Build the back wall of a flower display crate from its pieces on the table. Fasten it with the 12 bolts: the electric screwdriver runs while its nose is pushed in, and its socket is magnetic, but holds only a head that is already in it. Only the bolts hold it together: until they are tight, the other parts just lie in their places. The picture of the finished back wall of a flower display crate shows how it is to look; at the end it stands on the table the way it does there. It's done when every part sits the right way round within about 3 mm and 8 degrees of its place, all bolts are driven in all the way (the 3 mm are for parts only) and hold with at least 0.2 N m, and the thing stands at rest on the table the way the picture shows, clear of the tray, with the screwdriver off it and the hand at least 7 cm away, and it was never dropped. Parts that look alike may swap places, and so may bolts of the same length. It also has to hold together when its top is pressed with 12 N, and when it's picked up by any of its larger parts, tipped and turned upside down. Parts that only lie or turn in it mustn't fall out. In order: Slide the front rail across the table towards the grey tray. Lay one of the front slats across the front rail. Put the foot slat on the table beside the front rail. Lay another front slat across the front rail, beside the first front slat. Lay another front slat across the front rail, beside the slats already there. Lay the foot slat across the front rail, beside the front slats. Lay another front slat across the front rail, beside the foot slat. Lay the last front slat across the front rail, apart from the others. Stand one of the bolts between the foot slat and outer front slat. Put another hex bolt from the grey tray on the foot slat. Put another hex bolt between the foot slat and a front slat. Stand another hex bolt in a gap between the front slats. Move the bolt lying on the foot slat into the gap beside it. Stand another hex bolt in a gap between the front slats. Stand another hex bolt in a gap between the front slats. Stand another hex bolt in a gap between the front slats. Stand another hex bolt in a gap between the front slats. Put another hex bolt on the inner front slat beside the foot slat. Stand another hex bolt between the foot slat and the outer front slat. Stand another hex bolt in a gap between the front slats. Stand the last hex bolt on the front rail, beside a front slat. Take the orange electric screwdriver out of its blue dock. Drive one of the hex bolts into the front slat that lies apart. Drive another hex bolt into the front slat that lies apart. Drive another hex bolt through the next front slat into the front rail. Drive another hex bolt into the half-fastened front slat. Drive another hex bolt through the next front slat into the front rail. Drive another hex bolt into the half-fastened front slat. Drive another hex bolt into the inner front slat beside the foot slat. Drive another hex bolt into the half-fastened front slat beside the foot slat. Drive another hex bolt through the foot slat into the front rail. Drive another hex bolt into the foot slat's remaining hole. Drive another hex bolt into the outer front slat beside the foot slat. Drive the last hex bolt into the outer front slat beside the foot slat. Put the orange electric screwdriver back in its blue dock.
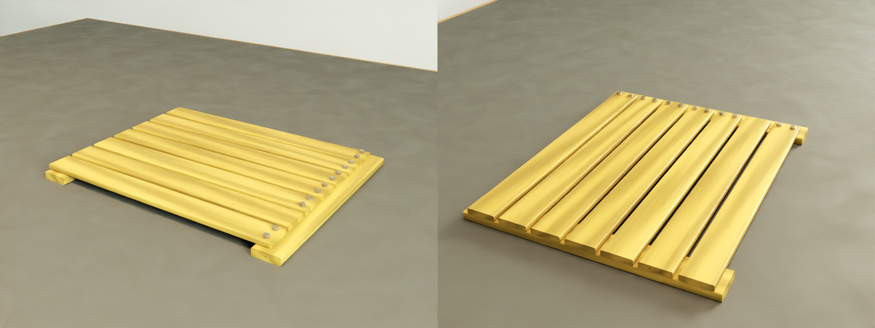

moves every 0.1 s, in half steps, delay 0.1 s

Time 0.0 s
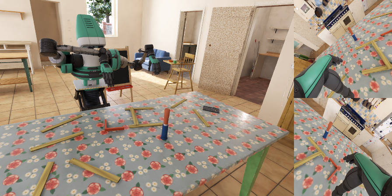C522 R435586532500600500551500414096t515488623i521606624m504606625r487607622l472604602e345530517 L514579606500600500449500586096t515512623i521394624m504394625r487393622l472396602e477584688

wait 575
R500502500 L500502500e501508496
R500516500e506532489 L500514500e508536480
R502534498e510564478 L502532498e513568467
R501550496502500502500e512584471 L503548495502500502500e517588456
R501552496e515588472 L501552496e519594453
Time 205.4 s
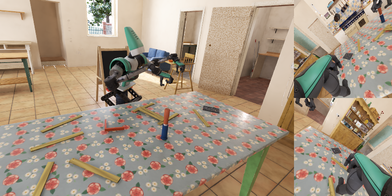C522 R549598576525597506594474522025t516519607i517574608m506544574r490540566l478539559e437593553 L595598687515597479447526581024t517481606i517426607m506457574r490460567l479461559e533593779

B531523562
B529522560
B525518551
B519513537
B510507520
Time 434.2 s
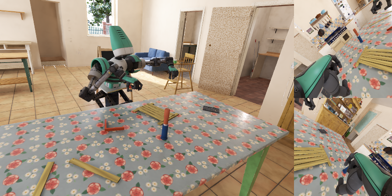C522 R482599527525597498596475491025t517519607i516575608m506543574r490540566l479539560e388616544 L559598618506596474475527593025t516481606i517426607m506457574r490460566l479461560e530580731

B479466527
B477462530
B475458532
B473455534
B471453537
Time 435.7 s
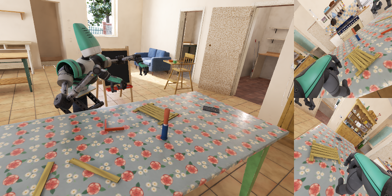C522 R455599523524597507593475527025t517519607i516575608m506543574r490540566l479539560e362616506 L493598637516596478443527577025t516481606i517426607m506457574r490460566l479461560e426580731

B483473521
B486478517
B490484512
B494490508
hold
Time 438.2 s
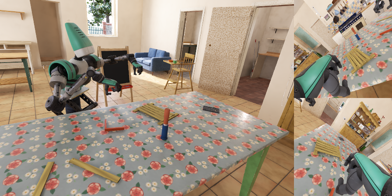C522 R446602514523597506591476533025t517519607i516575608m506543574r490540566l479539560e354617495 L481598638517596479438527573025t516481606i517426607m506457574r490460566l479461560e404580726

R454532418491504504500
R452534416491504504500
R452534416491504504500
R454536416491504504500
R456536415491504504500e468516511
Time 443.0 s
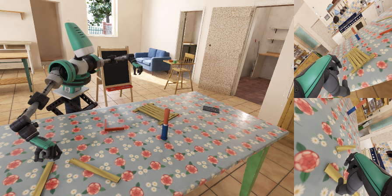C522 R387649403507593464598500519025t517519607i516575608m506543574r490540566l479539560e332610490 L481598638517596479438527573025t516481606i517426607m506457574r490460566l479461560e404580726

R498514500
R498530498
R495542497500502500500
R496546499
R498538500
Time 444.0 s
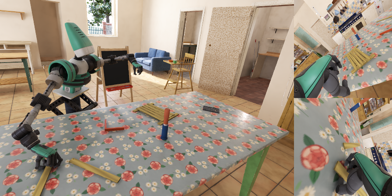C522 R386661402507593463598500519025t516519606i516574607m506543574r490540566l479539560e334612491 L481598638517596479438527573025t516481606i517426607m506457574r490460566l479461560e404580726

Rt500502500i500498501
R498506500t500504500i500496501
hold
Rt500503500i500495500
hold
Rt500502500i500497500
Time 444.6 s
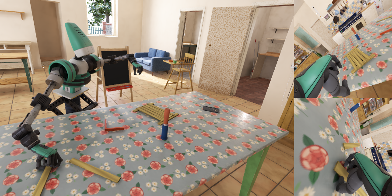C522 R386661402507593464598499519020t516522606i517572607m506543574r490540566l479539560e334612491 L481598638517596479437527573025t516481606i517426607m506457574r490460566l479461560e404580726

Rt500499500i500499500
Rt500501499i500497499m500500498r500501498l500500498
Rt501503499i501495499m500500497r500500497
Rt501505499m500500497l500500497
Rt501505500i501496500m500500497r500500497
Rt501505499i501495499m500500497r500500497l500500498
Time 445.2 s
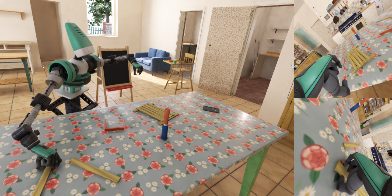C522 R386661402507593464598500519016t517525605i517567606m507543572r490540564l479539557e334612491 L481598638517596479438527573025t516481606i517426607m506457574r490460566l479461560e404580726

Rt501505499m500500497r500500497l500500498
Rt501505499i501494499m500500497r500500497l501501498
Rm500500497r500500497l501501498
Rm500500497l500501498
Rm500500497r499501498l500500498
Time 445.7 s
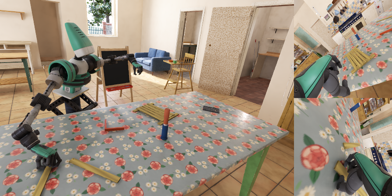C522 R386661402507593463598500519015t517526606i518567607m507544567r491540559l479540554e334612491 L481598638517596479438527573025t516481606i517426607m506457574r490460566l479461560e404580726

Rt500506498l500500498
Rm500501498r500501499l500501498
Rr500501499
Rm500501499r500501499
hold
Rr500501499
R500504500
R500500502r499501499
R499494504
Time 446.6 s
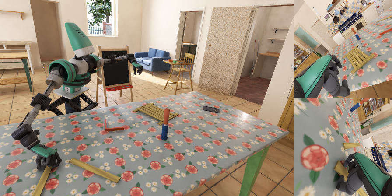C522 R386661402507593464598500519015t517526607i518567607m507545563r490542556l479542551e334612491 L481598638517596479438527573025t516481606i517426607m506457574r490460566l479461560e404580726

R498486509500498500500
R496484521498496500500
R494488538500494500500
R489494553500492500500
R486496562500488500500
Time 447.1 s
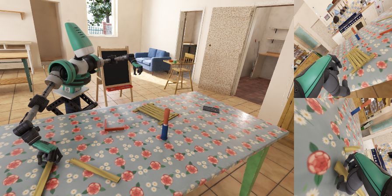C522 R385658408508593463598500522015t517526607i518567608m507545563r489543556l478542551e328616493 L481598638517596479438527573025t516481606i517426607m506457574r490460566l479461560e404580726

R485498564500488500500
R485498566502488500500
R483498567502488500500
R483500565502488500500
R483502563502488500500
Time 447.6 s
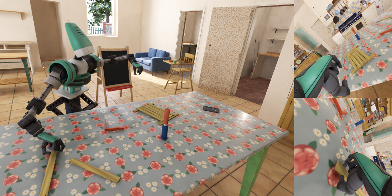C522 R381657426512593464595500532015t517526606i518567608m507545563r489543556l478542551e316626503 L481598638517596479438527573025t516481606i517426607m506457574r490460566l479461560e404580726

R485502563502488500500
R486500562500488500500
R488502562500488500500
R491506547502492500500t501505498
R496510529502494500500
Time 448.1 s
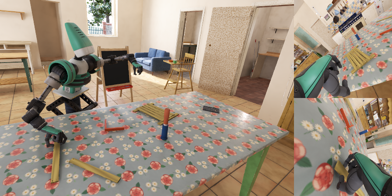C522 R377658442516592465591500542015t517526606i518567608m507545563r489543556l478542551e308633514 L481598638517596479438527573025t516481606i517426607m506457574r490460566l479461560e404580726

R499510515i500494497
R501510504
Rt500502499i500497499
Rt499500500i501500500
Rt500499500i501501500
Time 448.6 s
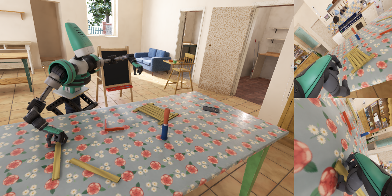C522 R377660445517593466590500543015t518526607i517567607m507545563r489543556l478542551e307634516 L481598638517596479438527573025t516481606i517426607m506457574r490460566l479461560e404580726

Rt499498500i500502500
Rt500497500i500503500
Rt499494500i499506500m500499504r500498502l500499501
Rm500500506r500498506l500498505
Rm500500506r500498505l500499504
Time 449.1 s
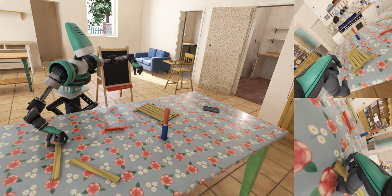C522 R377660445517593466590500543022t517521607i517572607m507544565r490541557l478541551e307634516 L481598638517596479438527573025t516481606i517426607m506457574r490460566l479461560e404580726

Ri499501500m500500506l501498504
Rm500499505r500500505l501499504
Rm500499504l501499504
hold
hold
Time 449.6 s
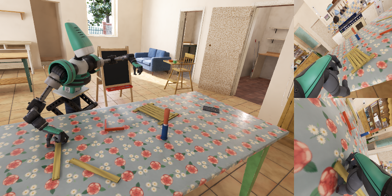C522 R377660445517593466590500543025t516519607i516574607m507543574r490540565l479539559e307634516 L481598638517596479438527573025t516481606i517426607m506457574r490460566l479461560e404580726

Rr500500501
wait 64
R500498500
R500494500
R500486500
R500476500
R501466496502500502500
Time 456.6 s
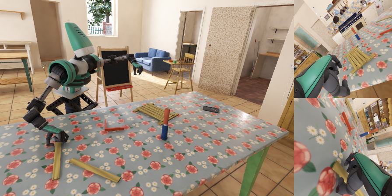C522 R377659445517593466590500543025t516519607i516574607m507543574r490540566l479539559e307634516 L481598638517596479438527573025t516481606i517426607m506457574r490460566l479461560e404580726

R504460489507500503500
R511462475513500505500
R520466461519500510500
R528476447525500513500
R534484438530500514500
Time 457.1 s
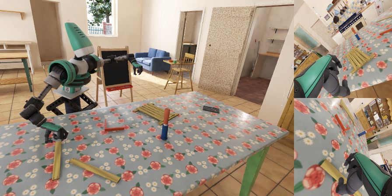C522 R380649439511597477590500544025t516519607i516574607m507543574r490540566l479539559e311626506 L481598638517596479438527573025t516481606i517426607m506457574r490460566l479461560e404580726

R532490440527500513500
R526494450523500512500
R516496462516500509500
R509494474509500506500
R505496487505500503500
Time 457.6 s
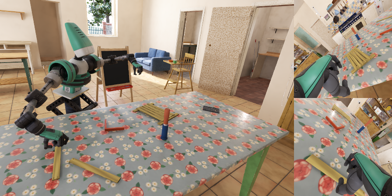C522 R386647426500600499590500544025t516519607i516574607m507543574r490540566l479539559e329605488 L481598638517596479437527573025t516481606i517426607m506457574r490460566l479461560e404580726

hold
R500500498
hold
R500500500
hold
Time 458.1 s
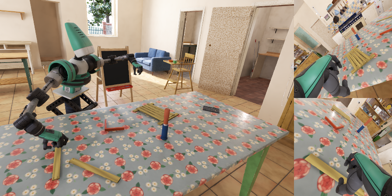C522 R386647425499600500590501544025t516519607i516574607m507543574r490540566l479539559e333602487 L481598637517596479438527573025t516481606i517426607m506457574r490460566l479461560e404580726

hold
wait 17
R500506500
R498514500500502500500
R498528498500504498500
R500542498500504498500
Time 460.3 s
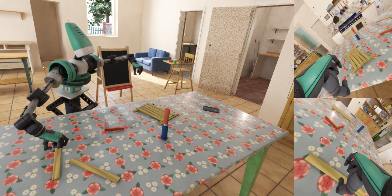C522 R386648425499600500590501543025t516519607i516574607m507543574r490540566l479539559e333603487 L481598638517596479438527573025t516481606i517426607m506457574r490460566l479461560e404580726

R500548498500504500500
R499544496498504500500
R498534498
R498524498500502500500
R498516500
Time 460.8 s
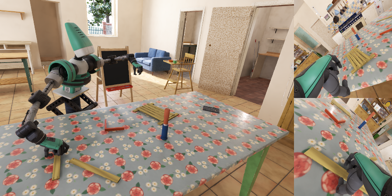C522 R386660425500600499592500540025t516519607i516574607m507543574r490540566l479539559e334607488 L481598637517596479438527573025t516481606i517426607m506457574r490460566l479461560e404580726

R500510500
R500506500
Ri500501501
R500506500500500500500
Rt500503500i500497501
Rt500505500i500496501
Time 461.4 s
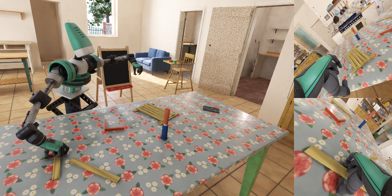C522 R386661425500600500592500540025t516519606i517574607m507543574r490540566l479539559e335607488 L481598638517596479438527573025t516481606i517426607m506457574r490460566l479461560e404580726

Rt501505500
R498506500t501508500i500495501
Rt501503500
Rt500498500i500495500
Ri500499500
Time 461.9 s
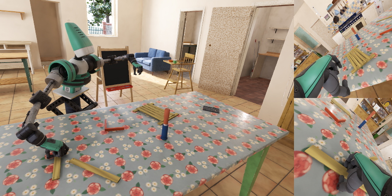C522 R386661425501600500592500540015t517526606i517569607m507543574r490540566l479539559e335607488 L481598638517596479437527573025t516481606i517426607m506457574r490460566l479461560e404580726

Rt500500499i501498499m500500499r500500499l500501499
Rt500504499i501496499m500500497r500500497l500500498
Rl501500497
Rt500505499i500494499m500500497r500500497l501500497
Rt501505499m500500497r500500497
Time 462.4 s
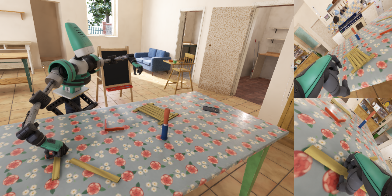C522 R386662425500600500592500540015t517525606i518567607m507543571r490540563l479539557e335607488 L481598638517596479438527573025t516481606i517426607m506457574r490460566l479461560e404580726

Rm500500497l500500498
Rm500500497r500500497l500500498
Rm500500497l500500498
Rm500500497r500501497l500501498
Rm500500497l500501498
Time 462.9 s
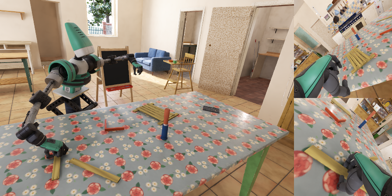C522 R386661425500600500592500540015t517526606i517567607m507543567r490540560l479539554e335607488 L481598638517596479438527573025t516481606i517426607m506457574r490460566l479461560e404580726

R498502500r500501498
R498496500m500501498r500501498l500501499
R500486498t500505498
R500472500i501493498m500501499r500501499l500501499
R504458507r500501499e477490497
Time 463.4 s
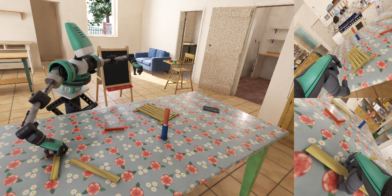C522 R386660424500600500592500540015t518526606i517567608m507544563r490542557l478541551e335607488 L481598637517596479438527573025t516481606i517426607m506457574r490460566l479461560e404580726

R508450519500498500500r500502499
R517448533500496500500
R526452546500496500500
R536454562500494500500
R542456575502492500500
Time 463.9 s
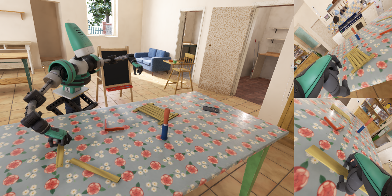C522 R390647433500600499591501542015t517526606i517567608m507545563r490543556l478541551e327606489 L481598638517596479438527573025t516481606i517426607m506457574r490460566l479461560e404580726

R545458580502492500500
R545460580502492500500
R545460580502492500500
R545458580502492500500
R546458582502492500500
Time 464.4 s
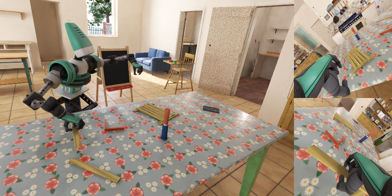C522 R402636454500600499587501549015t517526606i517567608m507545563r490543556l478541551e323611491 L481598637517596479437527573025t516481606i517426607m506457574r490460566l479461560e404580726

R546458582502492498500i501493497e505492495
R545456580502492498500
R545456578502492500500
R545458580502492500500
R544460583502492500500
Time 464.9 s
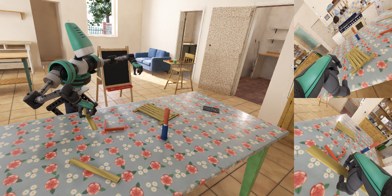C522 R414625476499600499583501555015t517526606i517567608m507545563r490543556l478541551e325608490 L481598638517596479437527573025t516481606i517426607m506457574r490460566l479461560e404580726

R544460583502492498500
R545458580502492498500t499504498
R547458580502492498500
R549458580502492498500
R551458579502492498500
